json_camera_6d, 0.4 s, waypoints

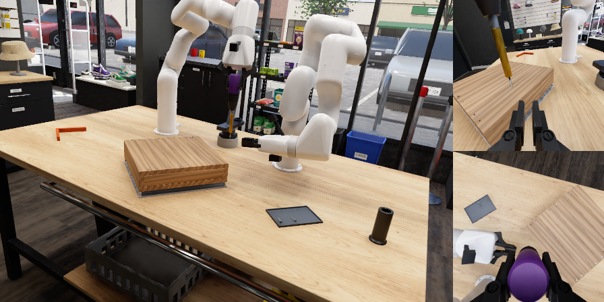R 28 -234 1120, -17 98 -8, -96 -15 22, 36. L 82 -30 1186, -90 -10 43, 44 -15 88, 10. Camera 522, 9 -94 -34
{"right": {"position": [0.028, -0.234, 1.120], "rotation": [-0.200, -0.118, -0.973, -0.964, -0.153, 0.217], "gripper": 0.036}, "left": {"position": [0.082, -0.030, 1.186], "rotation": [0.027, -0.983, -0.182, 0.444, -0.152, 0.883], "gripper": 0.010}}

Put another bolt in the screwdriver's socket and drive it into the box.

{"right": {"position": [-0.023, -0.221, 1.069], "rotation": [-0.287, -0.138, -0.948, -0.932, -0.186, 0.309], "gripper": 0.001}, "left": {"position": [0.110, -0.016, 1.164], "rotation": [0.091, -0.966, 0.244, 0.472, 0.257, 0.843], "gripper": 0.010}}
